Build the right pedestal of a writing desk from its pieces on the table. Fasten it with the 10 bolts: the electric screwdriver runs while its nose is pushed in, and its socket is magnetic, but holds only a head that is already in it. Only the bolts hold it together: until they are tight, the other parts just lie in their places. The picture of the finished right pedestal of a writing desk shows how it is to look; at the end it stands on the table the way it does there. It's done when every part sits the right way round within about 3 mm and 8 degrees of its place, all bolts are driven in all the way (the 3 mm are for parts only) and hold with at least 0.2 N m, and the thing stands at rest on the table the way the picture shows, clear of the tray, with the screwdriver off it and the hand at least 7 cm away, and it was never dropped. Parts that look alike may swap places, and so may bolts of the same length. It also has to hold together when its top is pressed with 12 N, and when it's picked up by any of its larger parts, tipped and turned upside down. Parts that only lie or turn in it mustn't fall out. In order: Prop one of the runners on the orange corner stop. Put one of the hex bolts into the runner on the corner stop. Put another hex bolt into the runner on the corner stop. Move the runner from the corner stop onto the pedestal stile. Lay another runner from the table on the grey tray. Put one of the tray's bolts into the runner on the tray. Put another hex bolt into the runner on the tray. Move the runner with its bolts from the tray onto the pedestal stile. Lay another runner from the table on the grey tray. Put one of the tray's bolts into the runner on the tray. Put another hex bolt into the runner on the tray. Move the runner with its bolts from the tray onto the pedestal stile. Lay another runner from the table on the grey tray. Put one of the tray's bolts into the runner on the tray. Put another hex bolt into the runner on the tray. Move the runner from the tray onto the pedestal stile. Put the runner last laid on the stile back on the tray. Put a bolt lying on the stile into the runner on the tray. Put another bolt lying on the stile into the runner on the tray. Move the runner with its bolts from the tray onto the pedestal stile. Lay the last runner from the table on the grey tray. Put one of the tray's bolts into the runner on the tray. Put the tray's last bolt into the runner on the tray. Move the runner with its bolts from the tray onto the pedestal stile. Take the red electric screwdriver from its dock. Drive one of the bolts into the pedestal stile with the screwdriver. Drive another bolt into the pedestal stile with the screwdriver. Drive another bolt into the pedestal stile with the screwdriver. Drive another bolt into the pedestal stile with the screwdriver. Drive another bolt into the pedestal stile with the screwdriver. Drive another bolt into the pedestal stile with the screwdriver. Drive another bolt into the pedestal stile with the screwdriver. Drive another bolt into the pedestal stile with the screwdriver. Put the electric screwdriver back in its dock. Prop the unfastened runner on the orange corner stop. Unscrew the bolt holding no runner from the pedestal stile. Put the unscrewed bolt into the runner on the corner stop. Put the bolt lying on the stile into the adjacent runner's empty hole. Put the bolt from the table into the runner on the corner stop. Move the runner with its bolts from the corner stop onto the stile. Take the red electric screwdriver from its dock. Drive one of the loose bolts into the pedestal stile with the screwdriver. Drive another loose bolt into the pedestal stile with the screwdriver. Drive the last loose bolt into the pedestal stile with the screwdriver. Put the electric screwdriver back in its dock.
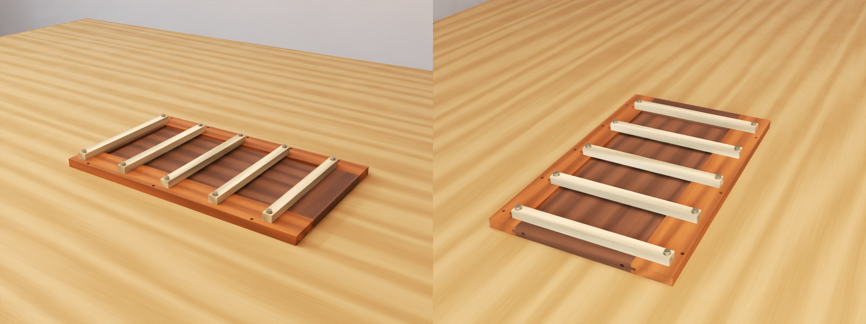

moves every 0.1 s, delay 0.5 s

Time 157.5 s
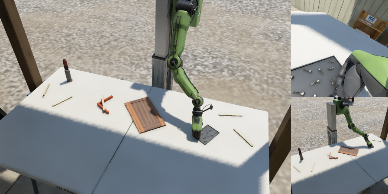C540 R586796505513599492469496405000t518536606i518558608m507544574r490541566e550708584

hold
Rt500499500
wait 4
Ri500500499
hold
hold
Ri500500501
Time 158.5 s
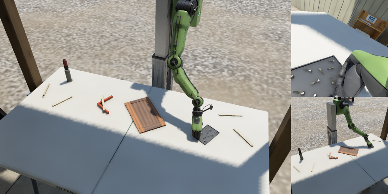C540 R586796506513599492469497405000t518537607i518558608m507544574r490541566e550709584

Rt500501501
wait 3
Rt500501500i500498500
Rt500504500i501495500
R500501500i501495500
Rt500504500i501495500
Rt500499500i500499500
Rt500501498i500498498m500500499r500500499
Rm500500497r500500497
R500501500t500502499i500498499
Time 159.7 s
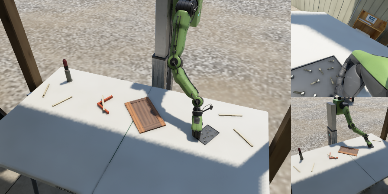C540 R586796506513599492469497405000t518540606i519554608m507544574r490541566e550708584

Rm500500497r500500497
Rm500500497r500501497
hold
R499499500
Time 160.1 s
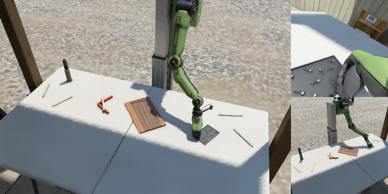C540 R586797506513599492469497405000t518539606i519552607m507544573r490541565e550709584

R499495500
R499490500499500500500
R500487500498500500500
R500488501
